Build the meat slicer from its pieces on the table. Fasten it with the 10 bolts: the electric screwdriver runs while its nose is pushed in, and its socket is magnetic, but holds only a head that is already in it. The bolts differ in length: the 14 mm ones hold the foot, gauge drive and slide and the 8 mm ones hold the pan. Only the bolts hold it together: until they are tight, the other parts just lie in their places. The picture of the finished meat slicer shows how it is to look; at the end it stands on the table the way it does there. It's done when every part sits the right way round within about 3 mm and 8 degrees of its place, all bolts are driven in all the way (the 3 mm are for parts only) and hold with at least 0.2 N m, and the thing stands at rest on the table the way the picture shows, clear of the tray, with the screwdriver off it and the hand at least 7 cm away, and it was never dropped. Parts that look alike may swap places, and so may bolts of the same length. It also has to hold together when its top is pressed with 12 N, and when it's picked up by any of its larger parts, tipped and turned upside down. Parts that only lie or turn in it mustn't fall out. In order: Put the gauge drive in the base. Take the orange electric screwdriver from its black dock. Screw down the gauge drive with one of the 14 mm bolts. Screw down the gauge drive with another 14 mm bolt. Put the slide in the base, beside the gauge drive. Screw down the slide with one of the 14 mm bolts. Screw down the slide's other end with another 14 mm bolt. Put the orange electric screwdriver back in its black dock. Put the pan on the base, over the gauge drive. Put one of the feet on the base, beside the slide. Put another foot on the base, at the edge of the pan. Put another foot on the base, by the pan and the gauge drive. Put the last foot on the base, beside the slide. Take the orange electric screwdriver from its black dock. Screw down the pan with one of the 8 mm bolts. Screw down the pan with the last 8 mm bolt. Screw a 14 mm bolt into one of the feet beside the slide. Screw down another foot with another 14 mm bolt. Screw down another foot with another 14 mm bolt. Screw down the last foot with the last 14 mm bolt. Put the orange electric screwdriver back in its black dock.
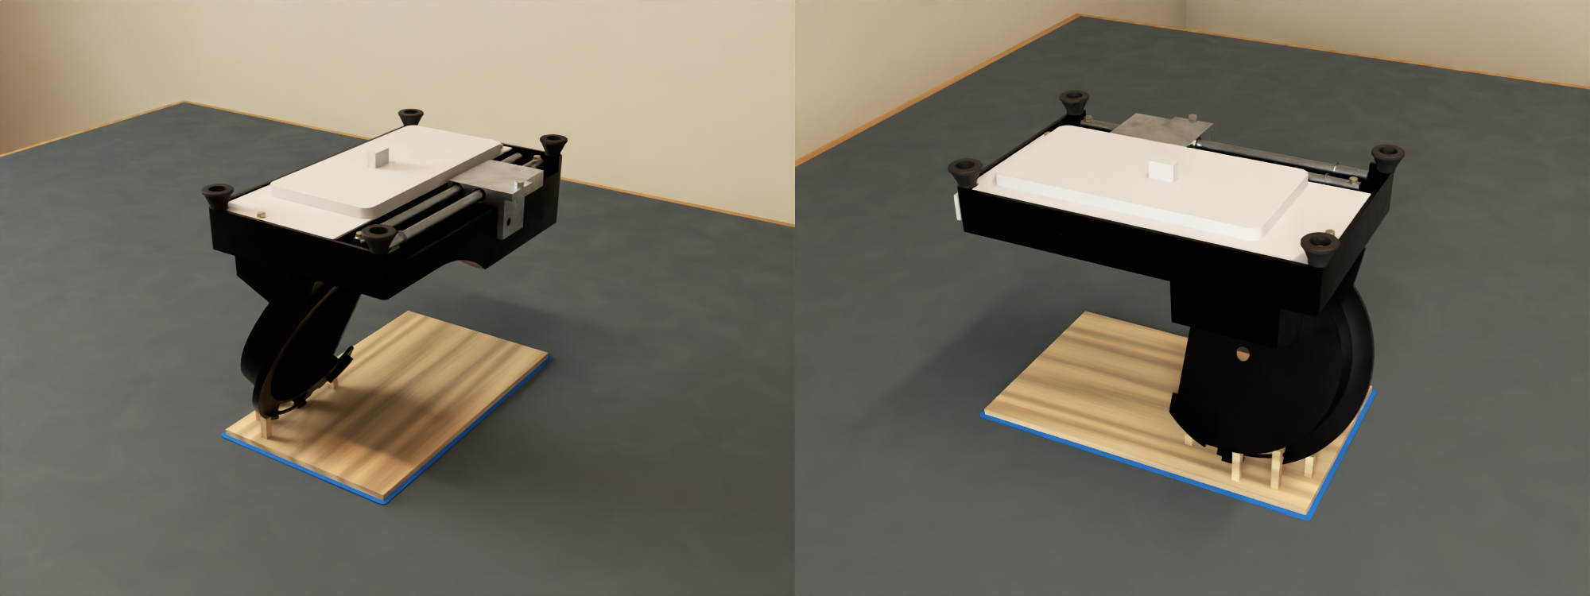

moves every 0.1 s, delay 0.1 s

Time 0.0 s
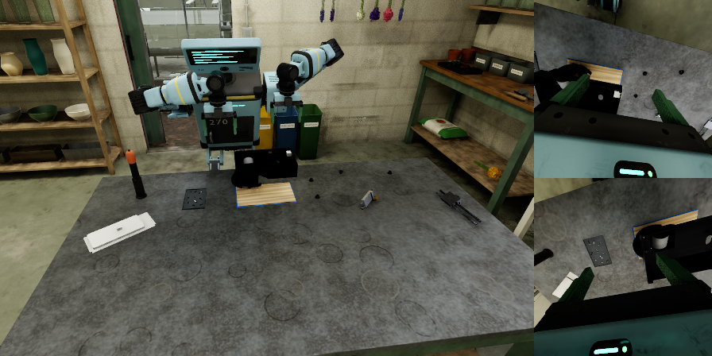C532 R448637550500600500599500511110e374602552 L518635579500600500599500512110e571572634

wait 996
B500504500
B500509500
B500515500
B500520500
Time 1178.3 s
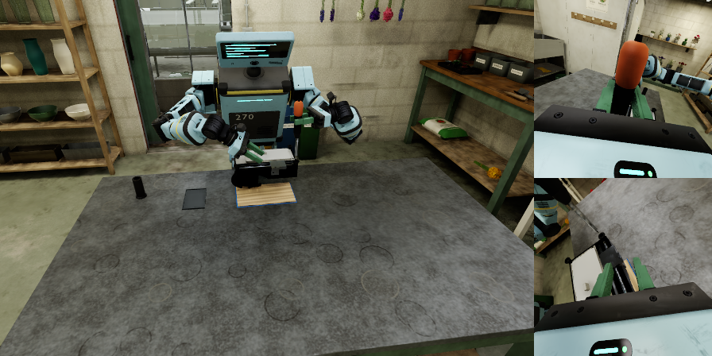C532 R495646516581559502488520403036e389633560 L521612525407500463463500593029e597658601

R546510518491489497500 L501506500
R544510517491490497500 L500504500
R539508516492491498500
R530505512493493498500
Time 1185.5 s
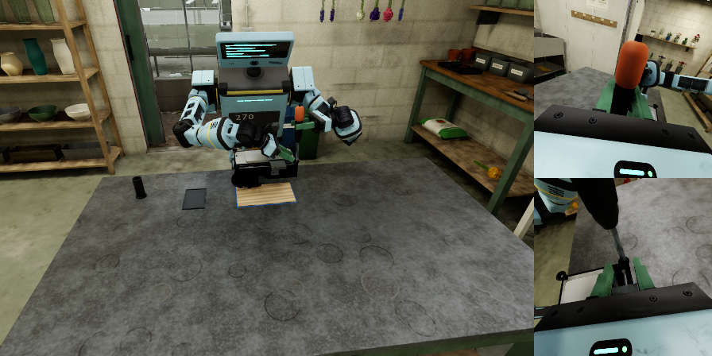C532 R523652527582556510511500401036e410638556 L522616525407500463463500593029e598660603

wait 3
L500498500
L500497500
L500496500
L500496501
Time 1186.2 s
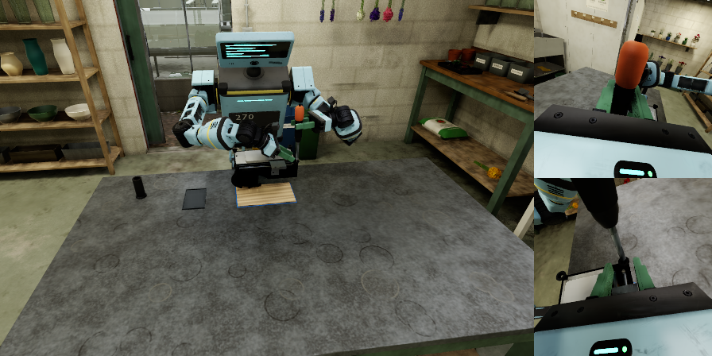C532 R523652527582556510511500401036e410638556 L522616525407500463463500593029e598660603

L500496501
L500497500
hold
hold
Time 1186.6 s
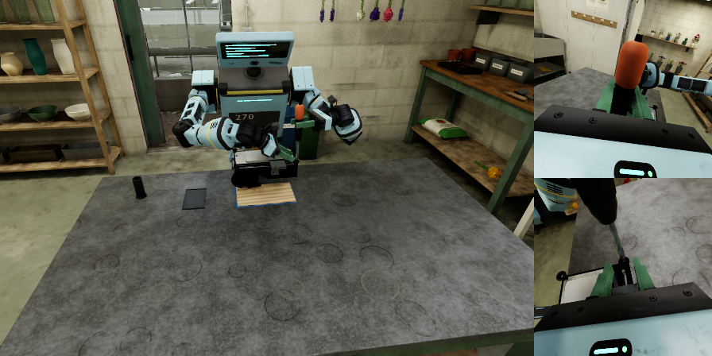C532 R523652527582556510511500401036e410638556 L522614525407500463463500593029e598659603

hold
hold
hold
hold
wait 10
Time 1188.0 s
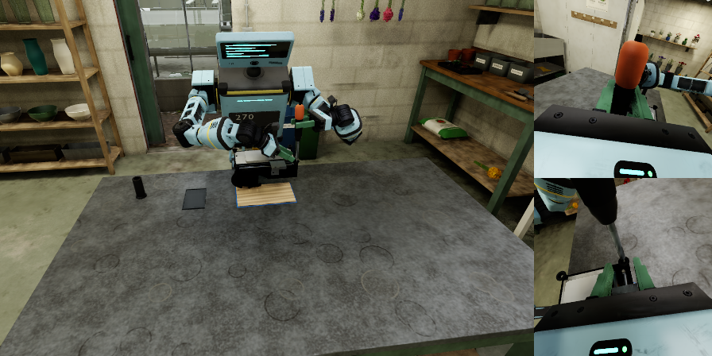C532 R523652527582556510511500401036e410638556 L522614525407500463463500593029e598659603

hold
hold
hold
hold
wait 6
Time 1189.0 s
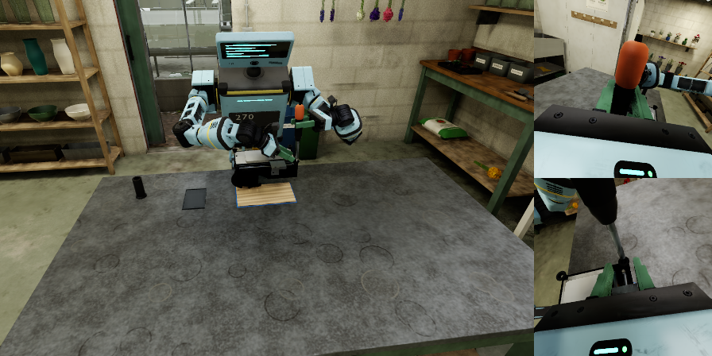C532 R523652527582556510511500401036e410638556 L522614525407500463463500593029e598659603

hold
hold
hold
hold
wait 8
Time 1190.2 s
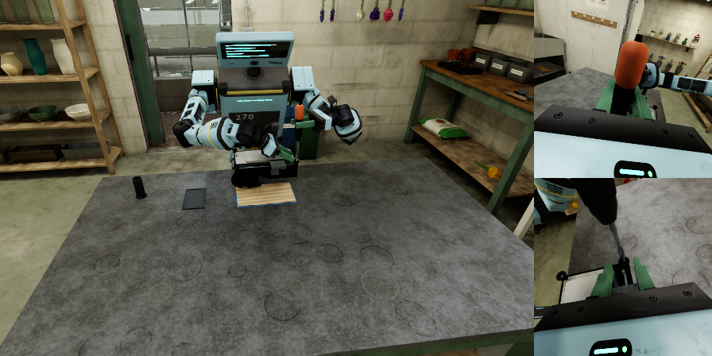C532 R523652527582556510511500401036e410638556 L522614525407500463463500593029e598659603

hold
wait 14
L500500500
L500501500
L499503500
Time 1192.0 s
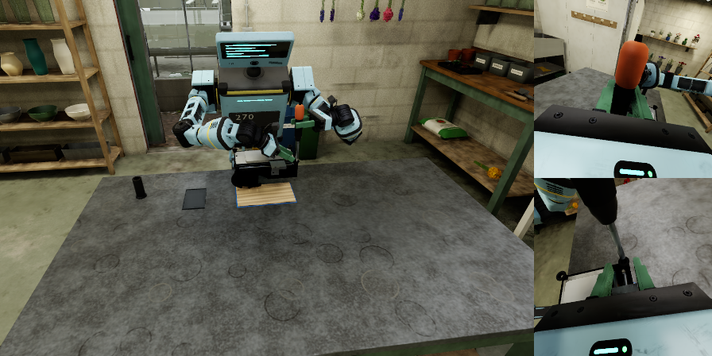C532 R523652527582556510511500401036e410638556 L522615525407500463463500593029e598659603

L499503500
L499504501
L500504501
L500505500
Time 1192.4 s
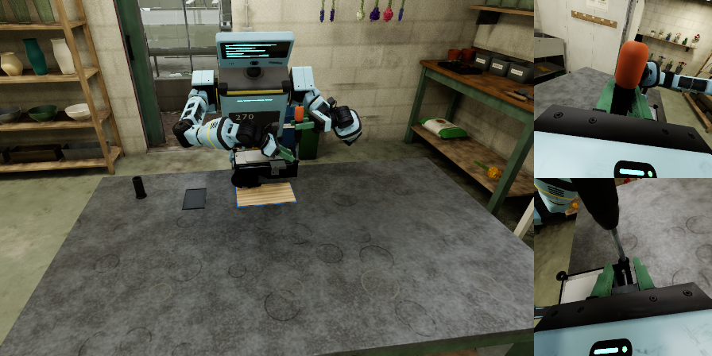C532 R523652527582556510511500401036e410638556 L521616525407500463463500593029e597661603

L500499499
hold
L500500500
hold
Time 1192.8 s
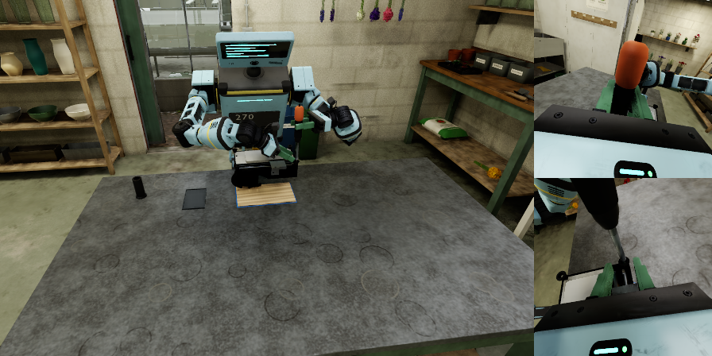C532 R523652527582556510511500401036e410638556 L521616525407500463463500593029e597660603

hold
hold
hold
hold
L500498500
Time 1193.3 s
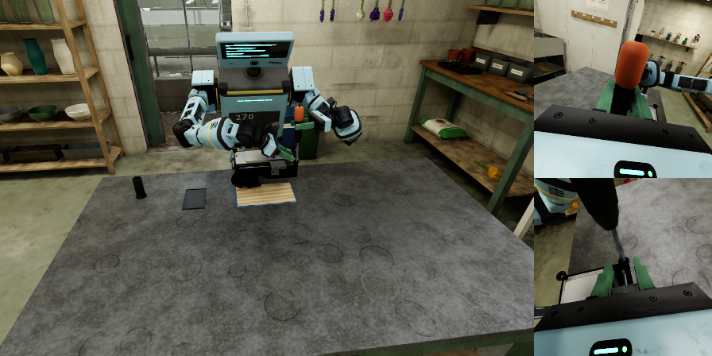C532 R523652527582556510511500401036e410638556 L521616525407500463463500593029e597660603

hold
L499497500
L499496501
L500496501
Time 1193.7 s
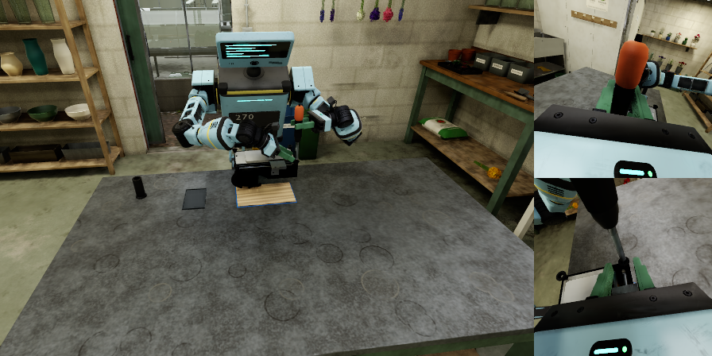C532 R523652527582556510511500401036e410638556 L521615525407500463463500593029e597660603

L501497500
hold
hold
hold
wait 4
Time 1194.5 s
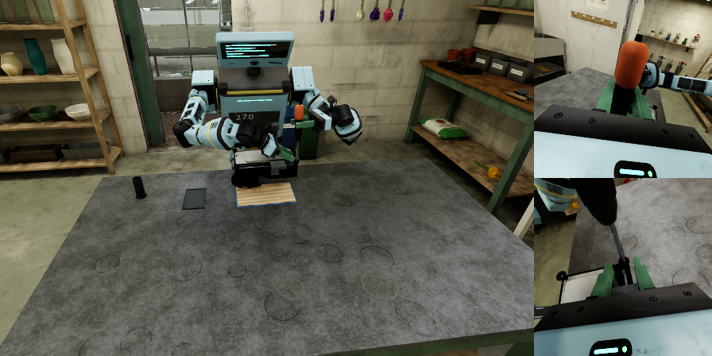C532 R523652527582556510511500401036e410638556 L522615525407500463463500593029e598659603

hold
hold
hold
hold
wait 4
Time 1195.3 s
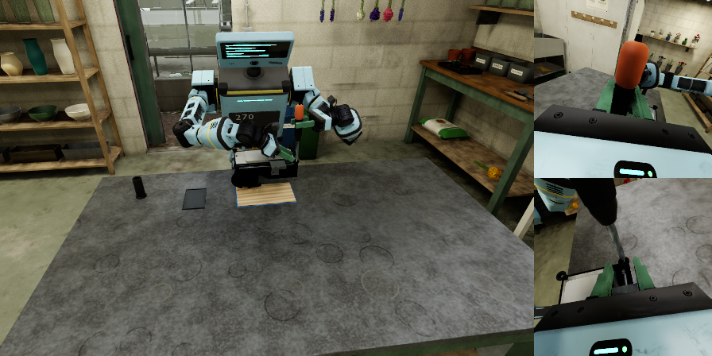C532 R523652527582556510511500401036e410638556 L522615525407500463463500593029e598659603

hold
hold
hold
hold
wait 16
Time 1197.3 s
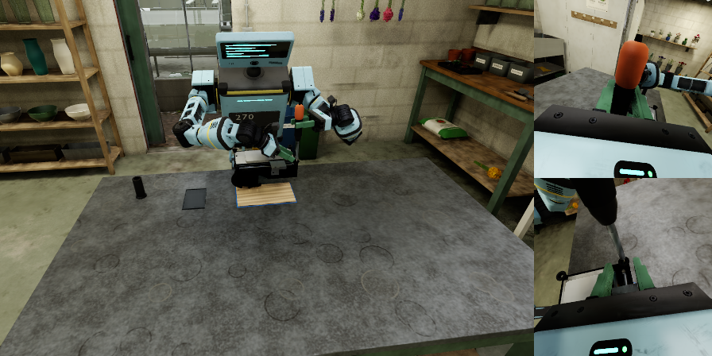C532 R523652527582556510511500401036e410638556 L522615525407500463463500593029e598659603

hold
hold
hold
hold
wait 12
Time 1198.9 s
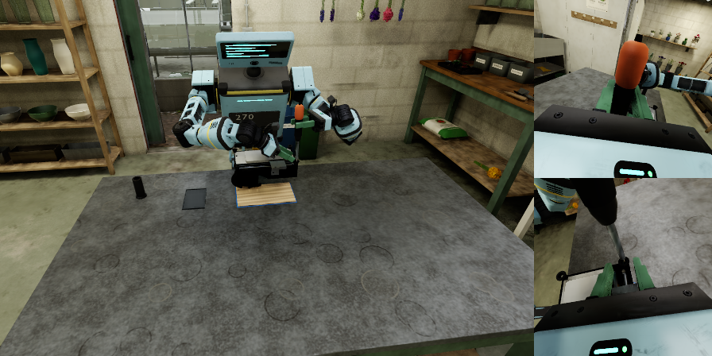C532 R523652527582556510511500401036e410638556 L522615525407500463463500593029e598659603

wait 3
L500500501
L500501501
L500502500
L499503500
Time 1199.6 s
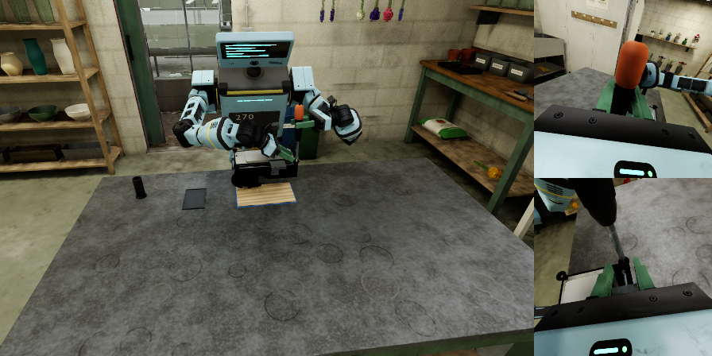C532 R523652527582556510511500401036e410638556 L522615525407500463463500593029e598660603

L499504500
L500504500
L500504500
L500504500
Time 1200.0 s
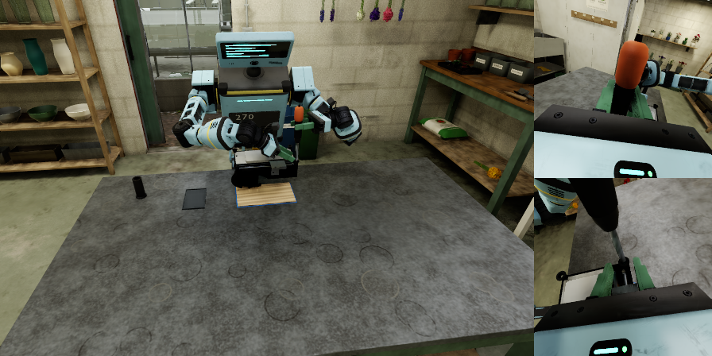C532 R523652527582556510511500401036e410638556 L521617525407500463463500593029e597661603

L500503501
hold
hold
hold
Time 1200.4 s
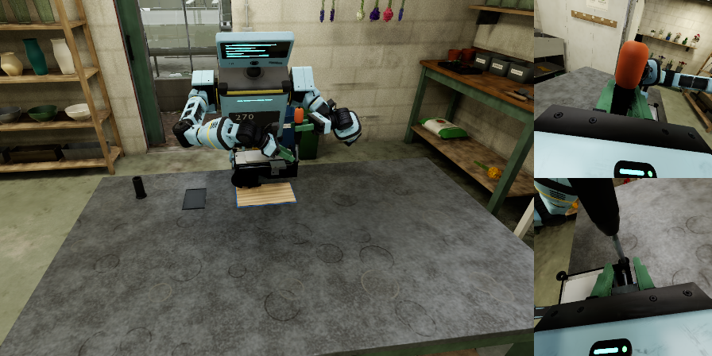C532 R523652527582556510511500401036e410638556 L521618525407500463463500593029e597661604

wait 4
L501500499
hold
L501500500
L501500501
L500500501
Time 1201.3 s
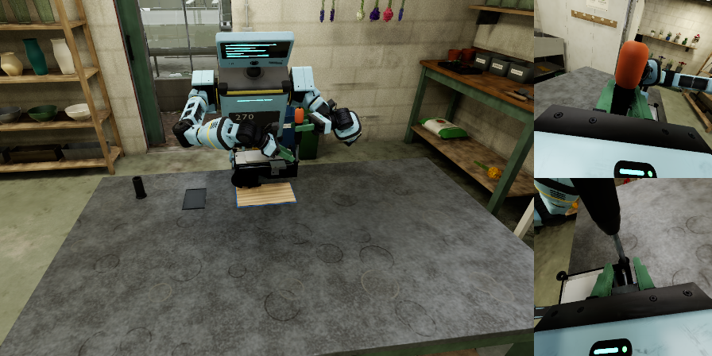C532 R523652527582556510511500401036e410638556 L522618525407500463463500593029e597661604

L499499501
L499500501
L499500500
hold
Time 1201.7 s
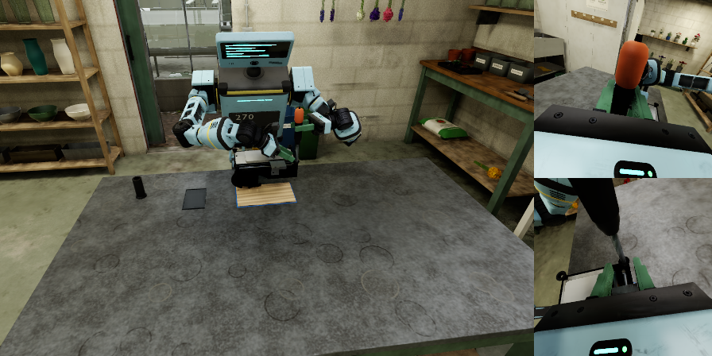C532 R523652527582556510511500401036e410638556 L522618525407500463463500593029e597662604

L499500499
L500500499
hold
L501500500
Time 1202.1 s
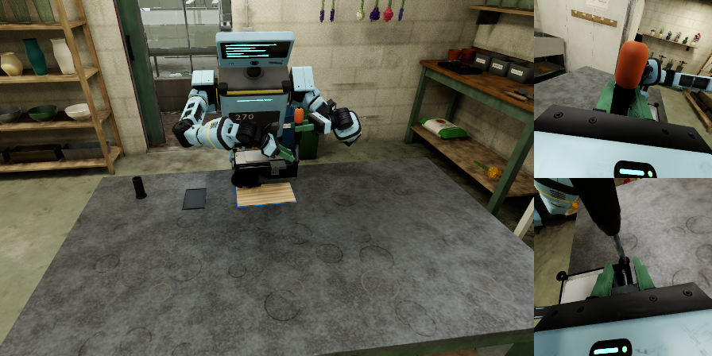C532 R523652527582556510511500401036e410638556 L521618525407500463463500593029e597661604

L501499500
hold
L500500501
L499500501
hold
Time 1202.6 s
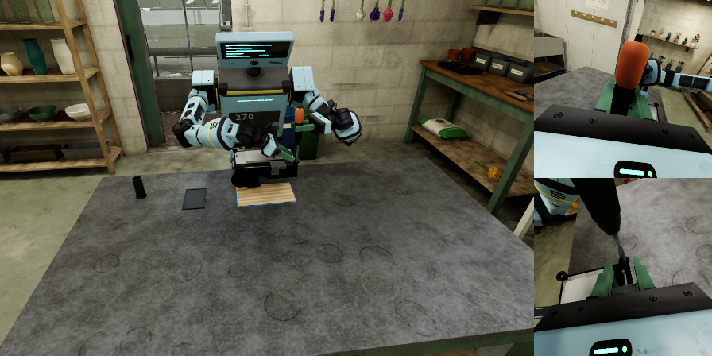C532 R523652527582556510511500401036e410638556 L522618525407500463463500593029e597661604

hold
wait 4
R503502501
R507504501
R510507501
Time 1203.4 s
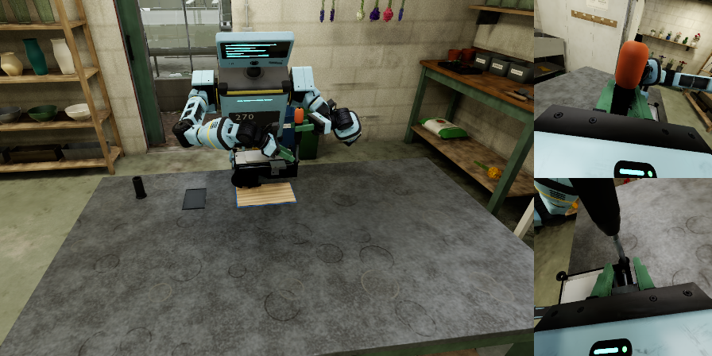C532 R523652527582556510511500401036e411638556 L522618525407500463463500593029e597661604

R510507501
R509506501
R507505501500500500491
R505503501
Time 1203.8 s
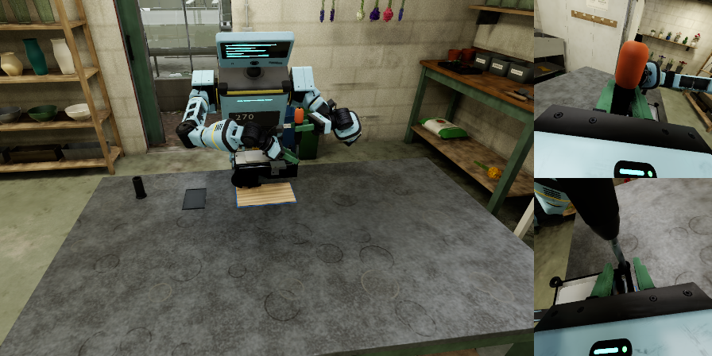C532 R527655527582556510511500401036e414639556 L522618525407500463463500593029e597661604

R502502501
hold
hold
hold
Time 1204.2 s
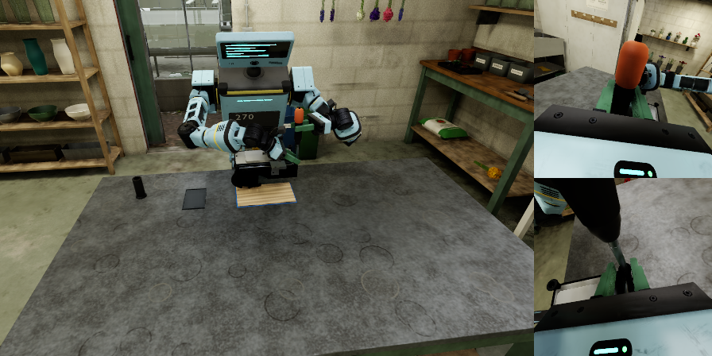C532 R529656528582556510511500401027e416640557 L522618525407500463463500593029e597661604

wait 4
R500500500500500500473
hold
hold
hold
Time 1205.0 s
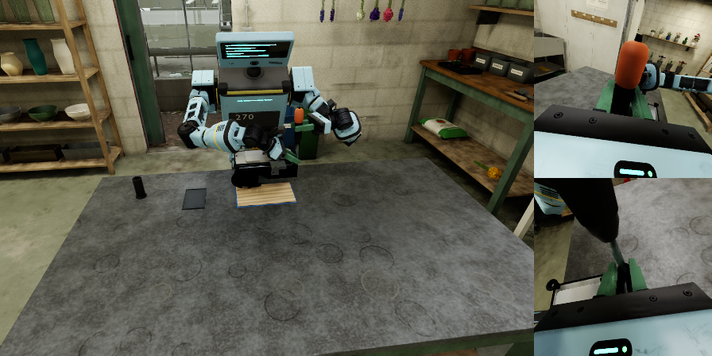C532 R528656528582556510511500401022e415640557 L522618525407500463463500593029e597661604

hold
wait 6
L500501500
L500502500
L500503500
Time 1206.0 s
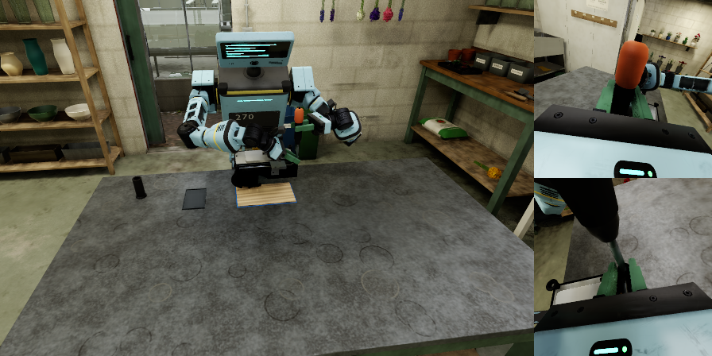C532 R528656528582556509511500401021e415640557 L522618525407500463463500593029e597661604

L500503500
hold
L500503500
hold
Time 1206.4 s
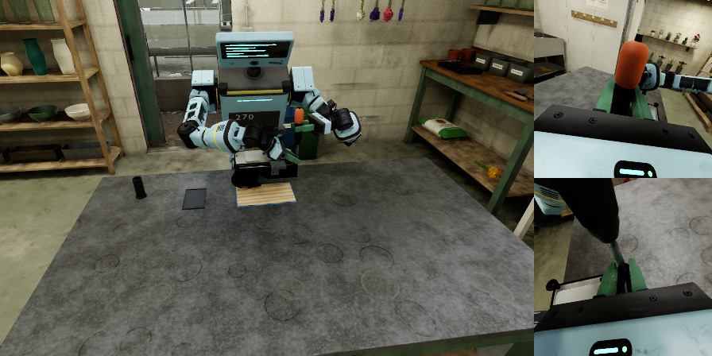C532 R528656528582556509511500401021e415640557 L522618525407500463463500593029e597662604

L500504500
hold
hold
hold
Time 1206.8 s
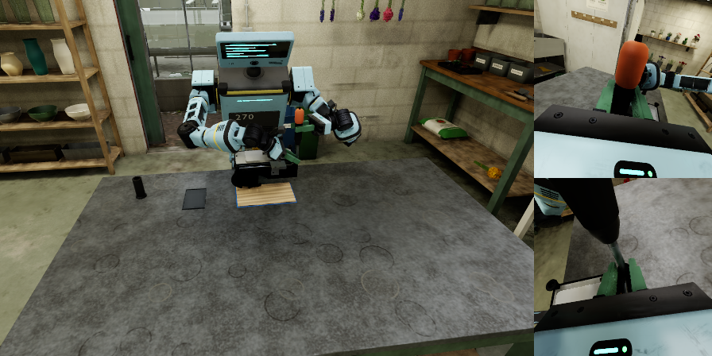C532 R528656527583556509511500401021e415640557 L522619525407499463463500593029e597662605

R500500501 L499504500
hold
hold
hold
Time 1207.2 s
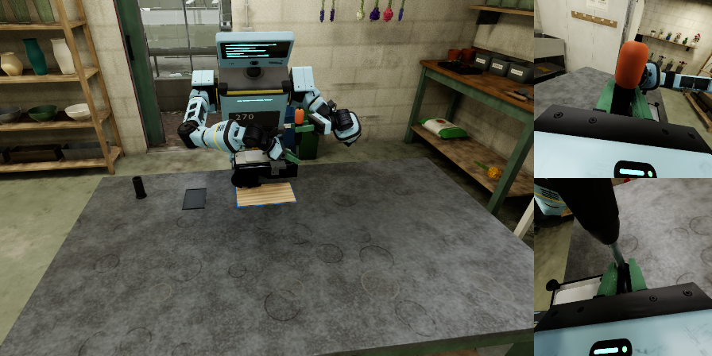C532 R529656527582556509511500401021e416640557 L522619525407499463463501593029e597662605

hold
L499504500
hold
hold
